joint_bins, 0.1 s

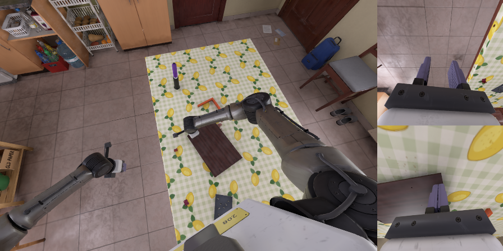R joints 52 30 -102 83 54 -62 -27, 438 -176 36, 1 -9 -100, 100 7 0, 0. L joints 65 51 -105 107 63 -63 40, 419 259 158, 0 -1 -100, -42 -91 1, 40. Torso joints 510. Base. Camera 209 -27 873, 32 -17 -93, -48 -88 0

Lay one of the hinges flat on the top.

127 131 130 129 131 133 124 0 128 128 128 128 128 128 128 109 128 128 128 128
